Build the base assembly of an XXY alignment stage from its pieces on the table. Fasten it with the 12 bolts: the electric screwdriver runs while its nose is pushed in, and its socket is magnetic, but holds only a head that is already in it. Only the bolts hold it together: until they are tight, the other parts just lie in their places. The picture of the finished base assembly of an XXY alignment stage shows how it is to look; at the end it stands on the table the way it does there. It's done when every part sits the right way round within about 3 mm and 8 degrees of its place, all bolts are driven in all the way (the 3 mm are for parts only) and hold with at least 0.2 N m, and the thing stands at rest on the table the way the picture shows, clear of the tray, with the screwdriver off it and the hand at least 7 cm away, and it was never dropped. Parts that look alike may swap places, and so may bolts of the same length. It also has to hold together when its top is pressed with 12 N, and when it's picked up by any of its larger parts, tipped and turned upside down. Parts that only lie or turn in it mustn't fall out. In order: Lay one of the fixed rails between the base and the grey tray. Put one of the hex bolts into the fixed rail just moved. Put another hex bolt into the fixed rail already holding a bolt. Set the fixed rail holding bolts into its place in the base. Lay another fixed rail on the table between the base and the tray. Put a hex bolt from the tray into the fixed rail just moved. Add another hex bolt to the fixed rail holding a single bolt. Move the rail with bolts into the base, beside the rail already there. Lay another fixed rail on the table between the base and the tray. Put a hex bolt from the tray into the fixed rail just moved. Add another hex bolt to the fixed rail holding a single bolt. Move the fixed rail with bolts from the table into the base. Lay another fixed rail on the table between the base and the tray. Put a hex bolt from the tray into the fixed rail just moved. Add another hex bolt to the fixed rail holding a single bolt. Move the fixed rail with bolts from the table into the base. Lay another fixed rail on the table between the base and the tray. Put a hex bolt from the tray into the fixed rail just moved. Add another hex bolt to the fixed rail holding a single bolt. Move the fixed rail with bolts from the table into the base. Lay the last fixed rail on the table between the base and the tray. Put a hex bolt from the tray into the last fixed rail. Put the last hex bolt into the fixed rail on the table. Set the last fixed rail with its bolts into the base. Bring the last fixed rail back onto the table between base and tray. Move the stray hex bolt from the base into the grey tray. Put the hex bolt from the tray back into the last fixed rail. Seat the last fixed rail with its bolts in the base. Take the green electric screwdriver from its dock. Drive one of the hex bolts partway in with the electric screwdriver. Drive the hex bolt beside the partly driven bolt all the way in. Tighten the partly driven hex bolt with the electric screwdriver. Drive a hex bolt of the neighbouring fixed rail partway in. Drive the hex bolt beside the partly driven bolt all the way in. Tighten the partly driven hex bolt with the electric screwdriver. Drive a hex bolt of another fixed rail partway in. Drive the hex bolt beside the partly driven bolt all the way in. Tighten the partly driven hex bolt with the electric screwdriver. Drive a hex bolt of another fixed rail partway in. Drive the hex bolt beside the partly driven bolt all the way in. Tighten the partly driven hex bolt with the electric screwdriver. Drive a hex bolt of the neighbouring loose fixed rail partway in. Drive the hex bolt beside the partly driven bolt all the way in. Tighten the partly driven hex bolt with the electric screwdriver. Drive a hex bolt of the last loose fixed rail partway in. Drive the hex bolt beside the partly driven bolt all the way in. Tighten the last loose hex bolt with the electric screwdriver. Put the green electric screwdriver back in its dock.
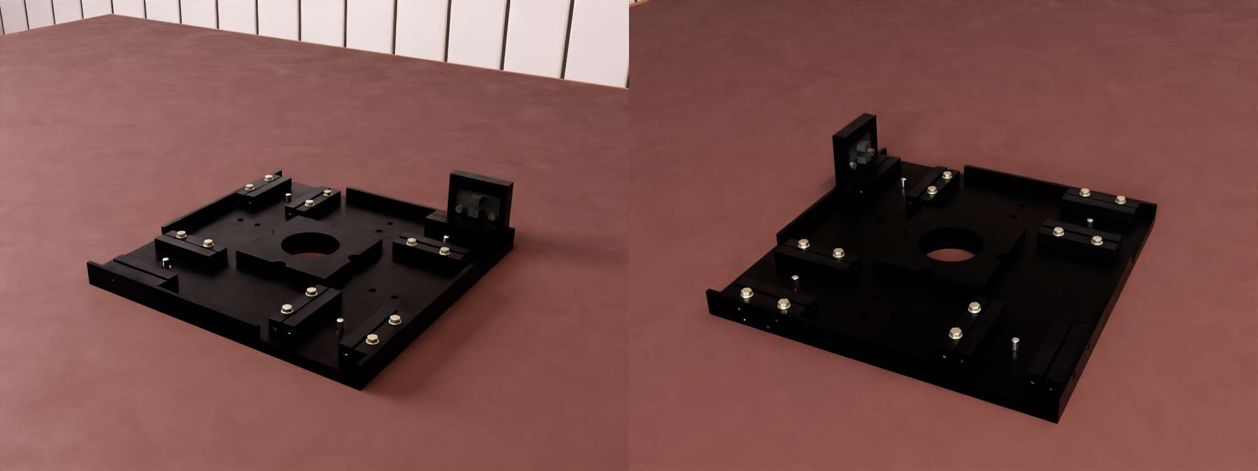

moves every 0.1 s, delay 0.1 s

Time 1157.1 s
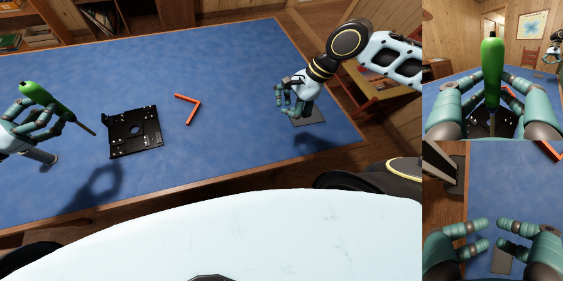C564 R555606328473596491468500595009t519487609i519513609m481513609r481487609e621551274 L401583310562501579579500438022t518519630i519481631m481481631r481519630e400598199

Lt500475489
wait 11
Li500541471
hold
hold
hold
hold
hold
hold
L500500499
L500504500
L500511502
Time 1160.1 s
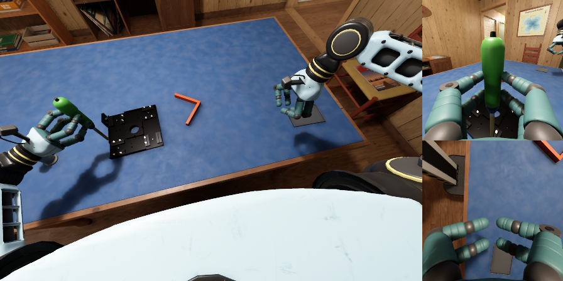C564 R555606328473596491468500595009t519487609i519513609m481513609r481487609e621551274 L400604316562501578578501438022t518519630i519481630m481481631r481519631e404604206

hold
L501505500
hold
L500500499
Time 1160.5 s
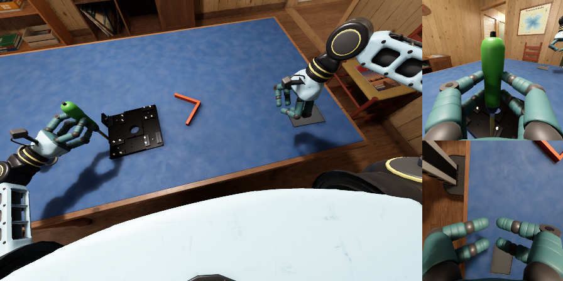C564 R555606328473596491468500595009t519487609i519513609m481513609r481487609e621551274 L400607317562501579579501438022t518519630i519481630m481481631r481519631e405605207

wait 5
L501499499501500500500
hold
hold
hold
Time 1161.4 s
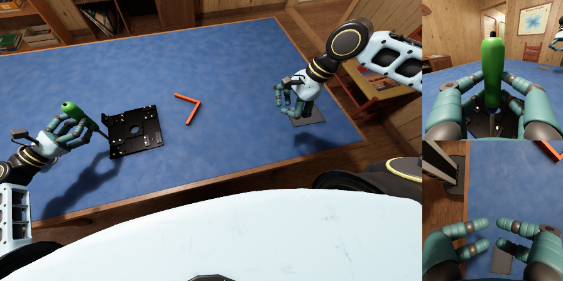C564 R555606328473596491468500595009t519487609i519513609m481513609r481487609e621551274 L400607317562501579579501438022t518519630i519481630m481481631r481519631e405605207

hold
Li499541472m499542471r499459475
Li499541472m499542471r499459475
Li499541472m499542471r499459475
Li499541472m499542471
Li499541472m499542471
Li499541472m499542471
Li499541472m499542471
Li499541472m499542471r499459475
Li499541472m499542471r499459475
Li499541472m499542471r499459475
Li499541472m499542471r499459475
Li499541472m499542471r499459475
Li499541472m499542471r499459475
L501502500500500499500i499541472m499542471r499459475
L501504500i499541472m499542471r499459475
L501506500i499541472m499542471r499459475
L501506500i499541472m499542471r499459475
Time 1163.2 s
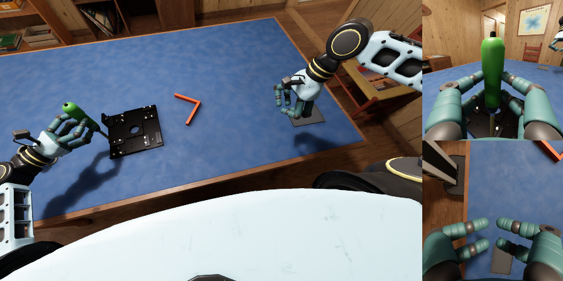C564 R555606328473596491468500595009t519487609i519513609m481513609r481487609e621551274 L401609317562500579579501438022t518519630i519481630m481481631r481519631e405605208

L501506499i499541472m499542471r499459475
L500506499i499541472m499542471r499459475
L500507499i499541472m499542471r499459475
L500507499500500500500i499541472m499542471r499459475
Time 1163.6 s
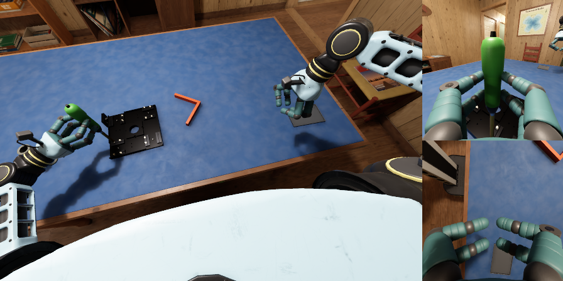C564 R555606328473596491468499595009t519487609i519513609m481513609r481487609e621551274 L401610317562500579579501438022t518519630i519481630m481481631r481519631e406606209

L500505499i499541472m499542471r499459475
Li499541472m499542471r499459475
Li499541472m499542471r499459475
L500503499i499541472m499542471r499459475
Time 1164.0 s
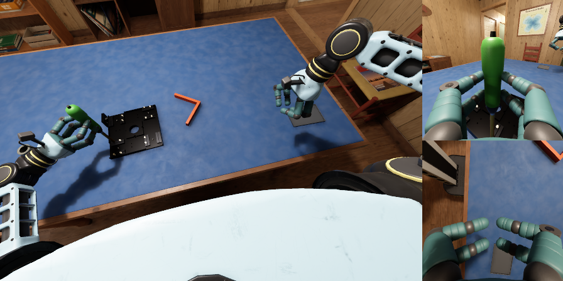C564 R555607328473596491468500595009t519487609i519513609m481513609r481487609e620551275 L400611317562500579579501438022t518519630i519481630m481481631r481519631e406606209

L500504499i499541472m499542471r499459475
Li499541472m499542471r499459475
Li499541472m499542471r499459475
Li499541472m499542471r499459475
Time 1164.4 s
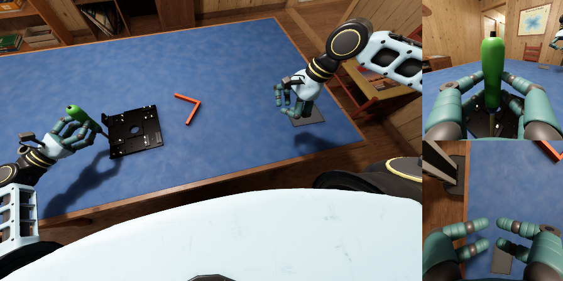C564 R555607328473596491468499595009t519487609i519513609m481513609r481487609e620551275 L400611317562500579579501438022t518519630i519481630m481481631r481519631e406606209

L500504499i499541472m499542471r499459475
Li499541472m499542471r499459475
L500504499i499541472m499542471r499459475
L500504500i499541472m499542471r499459475
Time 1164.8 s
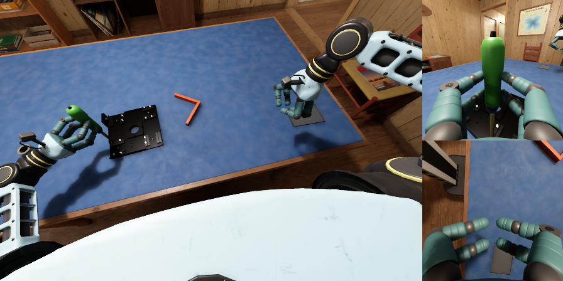C564 R555607328473596491468499595009t519487609i519513609m481513609r481487609e620551275 L400611317562500579579501438022t518519630i519481630m481481631r481519631e406606209

L500504500i499541472m499542471r499459475
Li499541472m499542471r499459475
L500504499i499541472m499542471r499459475
Li499541472m499542471r499459475
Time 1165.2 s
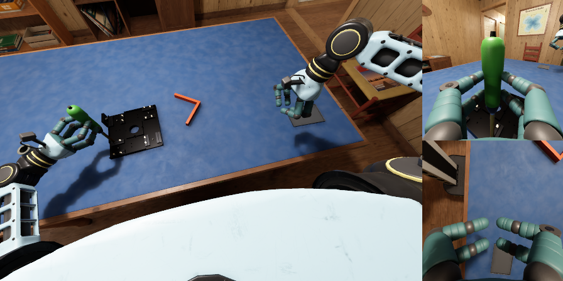C564 R555607328473596491468499595009t519487609i519513609m481513609r481487609e620551275 L400612317562500579579501438022t518519630i519481630m481481631r481519631e406606209

L500504499i499541472m499542471r499459475
Li499541472m499542471r499459475
Li499541472m499542471r499459475
Li499541472m499542471r499459475
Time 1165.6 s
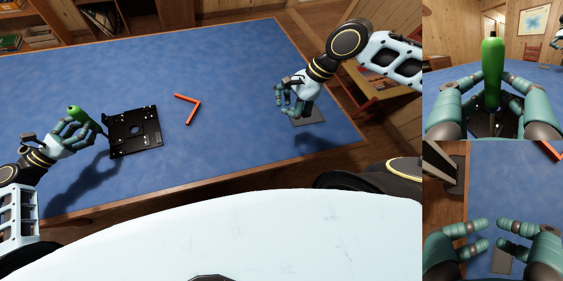C564 R555607328473596491468499595009t519487609i519513609m481513609r481487609e620551275 L400612317562500579579501438022t518519630i519481630m481481631r481519631e406606209

Li499541472m499542471r499459475
Li499541472m499542471r499459475
Li499541472m499542471r499459475
Li499541472m499542471r499459475
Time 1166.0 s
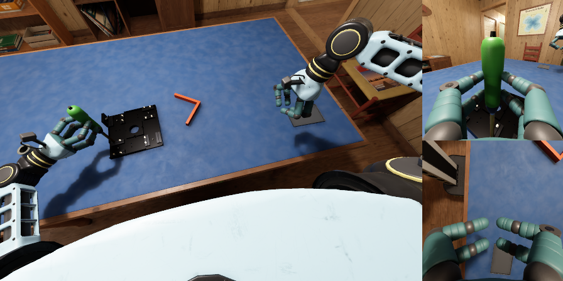C564 R555607328473596491468499595009t519487609i519513609m481513609r481487609e620551275 L400612317562500579579501438022t518519630i519481630m481481631r481519631e406606209

L500501499i499541472m499542471r499459475
L500498499i499541472m499542471r499459475
L501495499i499541472m499542471r499459475
L501492499i499541472m499542471r499459475
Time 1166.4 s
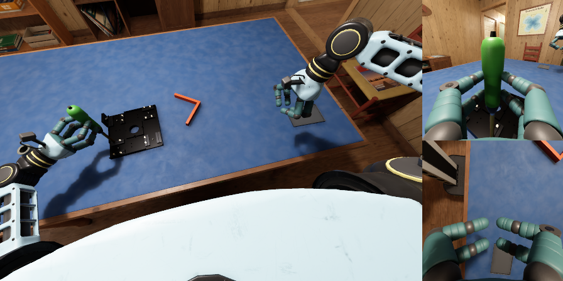C564 R555607328473596491468500595009t519487609i519513609m481513609r481487609e620551275 L400611317562500579579501438022t518519630i519481630m481481631r481519631e406606209

L502489500i499541472m499542471r499459475
L505488501t501475489i499541472m499542471r499459475
L508488501i499541472m499542471r499459475
L512492502i499541472m499542471r499459475
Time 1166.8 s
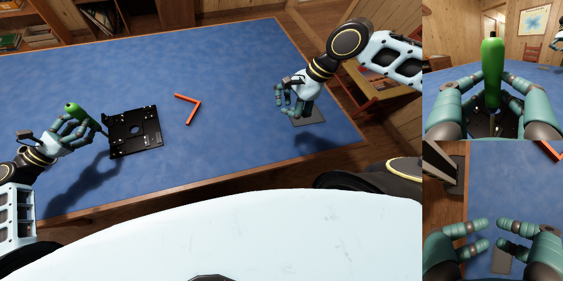C564 R555606328473596491468500595009t519487609i519513609m481513609r481487609e621551274 L402608317562500579579501438022t519519630i519481630m481481631r481519631e406606208

L514495503t500475489i499541471m499542471r499459474
L514497503i499541471m499542471r499459474
L511498502i499541471m499542471r499459474
Li499541471m499542471r499459474
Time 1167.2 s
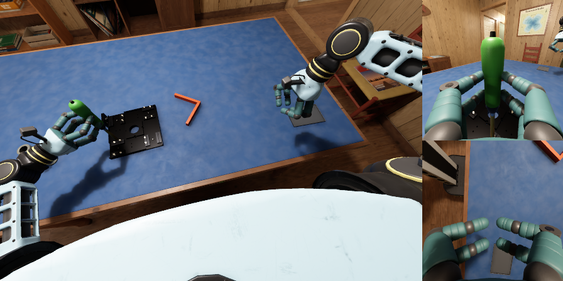C564 R555606328473596491468500595009t519487609i519513609m481513609r481487609e621551274 L406607319562500579579501438022t519519630i519481630m481481631r481519631e407606207

Li499541472m499542471r499459475
Li499541472m499542471r499459475
Li499541471m499542471r499459474
Li499541471m499542471r499459474
Li499541471m499542471r499459474
Li499541471m499542471r499459474
Li499541471m499542471r499459474
Li499541471m499542471r499459474
Li499541471m499542471r499459474
Li499541471m499542471r499459474
Li499541471m499542471r499459474
Li499541471m499542471
Li499541471m499542471
Li499541471m499542471
Li499541471m499542471
Li499541471m499542471
Li499541471m499542471
Li499541471m499542471
Lm499542471
Lm499542471
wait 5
L501501499
L501504499
